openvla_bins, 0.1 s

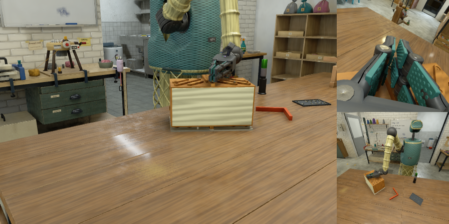R 165 -138 1066, -45 44 -77, -89 -18 42, 6. Base. Camera 387, -1 -96 -29

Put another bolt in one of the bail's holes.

128 128 128 128 128 128 1 128 128 128
